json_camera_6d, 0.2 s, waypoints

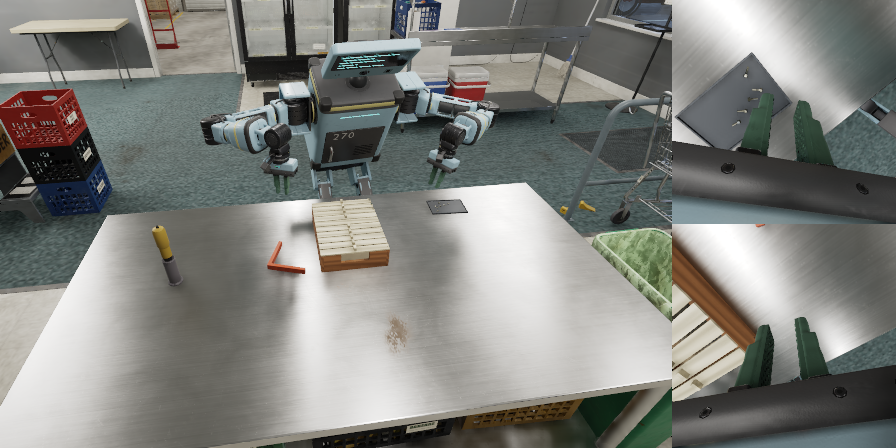R -193 -122 1407, -1 81 59, -97 -14 19, 22. L 396 -164 1566, -20 82 54, -70 -51 51, 21. Base. Camera 1681, 0 -80 -60
{"right": {"position": [-0.193, -0.122, 1.407], "rotation": [-0.235, 0.571, -0.787, -0.972, -0.145, 0.185], "gripper": 0.022}, "left": {"position": [0.396, -0.164, 1.566], "rotation": [-0.689, 0.272, -0.672, -0.696, -0.508, 0.508], "gripper": 0.021}, "base": [0.000, 0.000, 0.000]}

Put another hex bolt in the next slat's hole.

{"right": {"position": [-0.193, -0.122, 1.407], "rotation": [-0.235, 0.570, -0.787, -0.972, -0.145, 0.185], "gripper": 0.022}, "left": {"position": [0.425, -0.149, 1.599], "rotation": [-0.653, 0.427, -0.625, -0.756, -0.409, 0.510], "gripper": 0.021}, "base": [0.000, 0.000, 0.000]}
